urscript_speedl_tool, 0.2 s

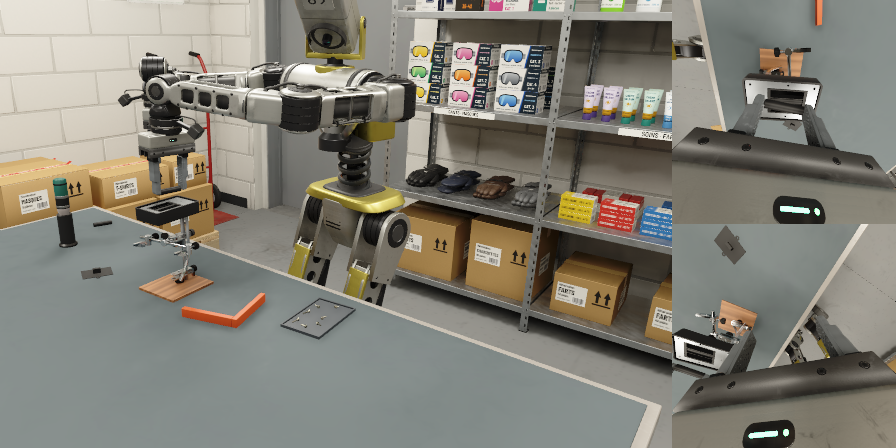R -437 321 1436, 0 100 0, -6 0 100, 84. L -360 345 1226, -2 100 1, -68 -1 -74, 54. Base. Camera 595, 1 33 94, 100 -2 0

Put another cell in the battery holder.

speedl(in_tool([0.000, 0.000, 0.000, 0.00, 0.00, 0.00]), a=5) # right
rq_move(60) # right
speedl(in_tool([-0.093, 0.028, 0.018, 0.03, 0.08, -0.52]), a=5) # left
rq_move(149) # left
set_base([0.000, 0.000, 0.00])
